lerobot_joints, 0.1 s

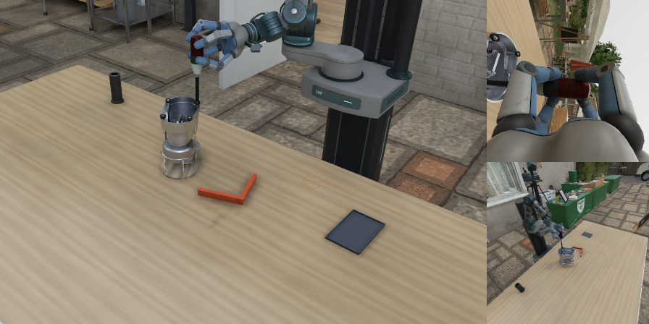R joints 78 -104 14 134 59 -34 91, 602 -187 350, 94 -32 -8, -17 -67 72, 43, tips 0 -31 155, 29 0 155, 0 32 155, -32 0 155. Torso joints 569. Base. Camera 1651 741 888, -68 -49 -54, -60 80 3
{"j1.pos": 77.7, "j2.pos": -104.2, "j3.pos": 14.2, "j4.pos": 134.5, "j5.pos": 58.7, "j6.pos": -33.9, "j7.pos": 91.1, "grip.pos": 27, "thumb_x.pos": 0.0, "thumb_y.pos": -30.7, "thumb_z.pos": 155.3, "index_x.pos": 28.9, "index_y.pos": 0.0, "index_z.pos": 155.4, "middle_x.pos": 0.0, "middle_y.pos": 31.7, "middle_z.pos": 154.8, "ring_x.pos": -32.4, "ring_y.pos": 0.0, "ring_z.pos": 155.3, "t1.pos": 568.7, "forward.pos": 0.0, "left.pos": 0.0, "turn_left.pos": 0.0}

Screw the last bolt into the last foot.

{"j1.pos": 77.8, "j2.pos": -104.2, "j3.pos": 14.8, "j4.pos": 134.4, "j5.pos": 58.8, "j6.pos": -34.1, "j7.pos": 91.6, "grip.pos": 18, "thumb_x.pos": -1.0, "thumb_y.pos": -7.5, "thumb_z.pos": 144.0, "index_x.pos": 6.5, "index_y.pos": -12.0, "index_z.pos": 144.6, "middle_x.pos": -12.0, "middle_y.pos": 9.8, "middle_z.pos": 144.8, "ring_x.pos": 6.6, "ring_y.pos": -10.0, "ring_z.pos": 132.3, "t1.pos": 568.4, "forward.pos": 0.0, "left.pos": 0.0, "turn_left.pos": 0.0}
